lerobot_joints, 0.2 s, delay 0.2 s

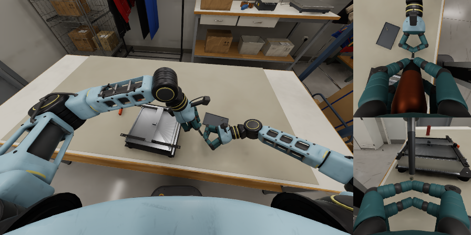R joints 25 67 -59 105 135 -47 -8, 373 -128 85, 0 91 -42, 100 -1 -1, 0, tips 19 -4 108, 19 4 108, -19 6 109, -19 -5 109. L joints 74 25 -75 115 79 -77 88, 374 -70 224, 3 -44 -90, -100 -2 -2, 5, tips 21 10 128, 19 -11 129, -19 -3 129, -19 7 130. Torso joints 695. Base. Head 0 55. Camera 126 -2 624, 57 0 -82, 0 -100 0
{"right_j1.pos": 25.4, "right_j2.pos": 66.6, "right_j3.pos": -59.5, "right_j4.pos": 105.2, "right_j5.pos": 135.0, "right_j6.pos": -47.0, "right_j7.pos": -7.7, "right_grip.pos": 0, "right_thumb_x.pos": 18.6, "right_thumb_y.pos": -4.1, "right_thumb_z.pos": 108.0, "right_index_x.pos": 18.6, "right_index_y.pos": 4.3, "right_index_z.pos": 107.9, "right_middle_x.pos": -18.6, "right_middle_y.pos": 5.5, "right_middle_z.pos": 109.1, "right_ring_x.pos": -18.6, "right_ring_y.pos": -5.2, "right_ring_z.pos": 109.2, "left_j1.pos": 73.8, "left_j2.pos": 24.6, "left_j3.pos": -75.0, "left_j4.pos": 114.9, "left_j5.pos": 79.4, "left_j6.pos": -76.6, "left_j7.pos": 87.7, "left_grip.pos": 4, "left_thumb_x.pos": 21.3, "left_thumb_y.pos": 9.9, "left_thumb_z.pos": 128.1, "left_index_x.pos": 18.6, "left_index_y.pos": -11.1, "left_index_z.pos": 129.4, "left_middle_x.pos": -18.6, "left_middle_y.pos": -2.5, "left_middle_z.pos": 128.9, "left_ring_x.pos": -18.6, "left_ring_y.pos": 7.3, "left_ring_z.pos": 130.2, "t1.pos": 694.8, "forward.pos": 0.0, "left.pos": 0.0, "turn_left.pos": 0.0, "pan.pos": 0.0, "tilt.pos": 55.1}

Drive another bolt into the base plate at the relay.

{"right_j1.pos": 25.9, "right_j2.pos": 66.8, "right_j3.pos": -59.3, "right_j4.pos": 106.1, "right_j5.pos": 134.7, "right_j6.pos": -46.8, "right_j7.pos": -6.4, "right_grip.pos": 0, "right_thumb_x.pos": 18.6, "right_thumb_y.pos": -1.1, "right_thumb_z.pos": 105.9, "right_index_x.pos": 18.6, "right_index_y.pos": -0.7, "right_index_z.pos": 104.4, "right_middle_x.pos": -18.6, "right_middle_y.pos": -1.5, "right_middle_z.pos": 104.0, "right_ring_x.pos": -18.6, "right_ring_y.pos": 1.8, "right_ring_z.pos": 104.2, "left_j1.pos": 73.9, "left_j2.pos": 24.6, "left_j3.pos": -74.9, "left_j4.pos": 115.0, "left_j5.pos": 79.5, "left_j6.pos": -76.7, "left_j7.pos": 87.8, "left_grip.pos": 0, "left_thumb_x.pos": 18.6, "left_thumb_y.pos": -5.1, "left_thumb_z.pos": 119.7, "left_index_x.pos": 18.6, "left_index_y.pos": 16.0, "left_index_z.pos": 112.3, "left_middle_x.pos": -18.6, "left_middle_y.pos": 23.9, "left_middle_z.pos": 109.4, "left_ring_x.pos": -18.6, "left_ring_y.pos": -23.5, "left_ring_z.pos": 109.2, "t1.pos": 694.9, "forward.pos": 0.0, "left.pos": 0.1, "turn_left.pos": 0.0, "pan.pos": -0.1, "tilt.pos": 55.1}
